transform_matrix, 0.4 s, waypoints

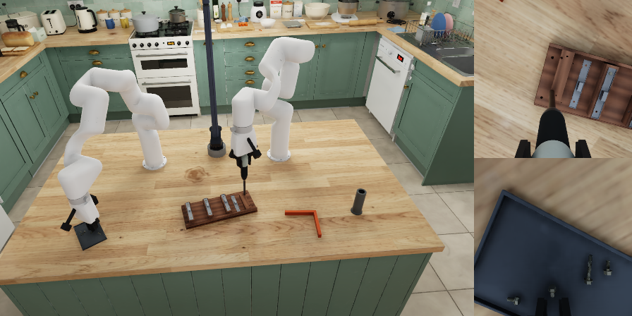R 507 -518 40, -1 1 -100, -51 -86 0, 9. L 383 119 224, 3 1 -100, 48 -88 1, 34. Camera 1444 44 1028, -80 4 -60, 7 100 -3
right matrix: 0.862 -0.508 -0.007 0.507 -0.507 -0.862 0.009 -0.518 -0.011 -0.004 -1.000 0.040; gripper: 0.009
left matrix: 0.875 0.483 0.025 0.383 0.483 -0.875 0.007 0.119 0.025 0.006 -1.000 0.224; gripper: 0.034

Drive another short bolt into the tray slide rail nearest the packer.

right matrix: 0.864 -0.503 -0.012 0.507 -0.503 -0.864 0.009 -0.517 -0.015 -0.001 -1.000 0.040
left matrix: 0.875 0.483 0.029 0.382 0.483 -0.876 0.007 0.120 0.029 0.008 -1.000 0.220; gripper: 0.000
